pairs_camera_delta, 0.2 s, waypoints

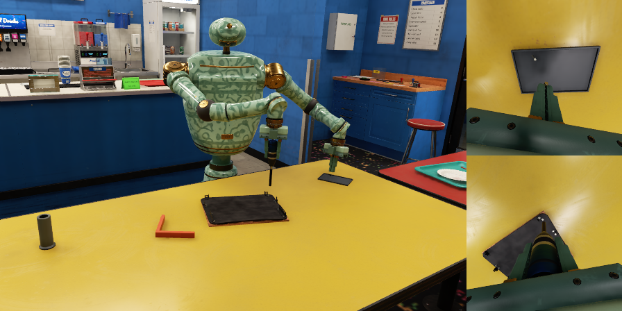R 159 -2 1567, -4 96 28, 99 7 -13, 36. L 480 68 1862, -14 98 16, 68 22 -70, 2. Base. Camera 661, 3 -95 -30

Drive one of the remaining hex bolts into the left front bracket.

R: position x=-1 y=-1 z=-1 grip=-36 | L: position x=-34 y=+1 z=-32 rotation rx=-2.6 ry=+13.2 rz=+2.9 grip=-2 | base forward=+0 left=+0 turn_left=+0.0
